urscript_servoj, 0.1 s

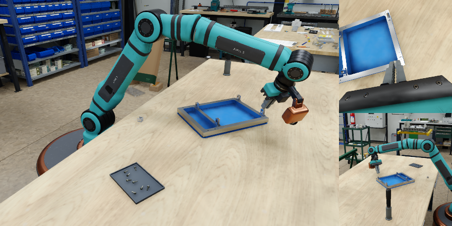R joints 6 30 74 21 97 45, 868 0 85, -32 39 -86, 79 62 -1, 6. Base. Camera 812 -1023 518, -29 85 -44, 94 33 0
servoj([0.0999, 0.5204, 1.2939, 0.3720, 1.6990, 0.7814])
rq_move(241)
set_base([0.000, 0.000, 0.0000])

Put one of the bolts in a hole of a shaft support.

servoj([0.0820, 0.5658, 1.2681, 0.3829, 1.7261, 0.7354])
rq_move(255)
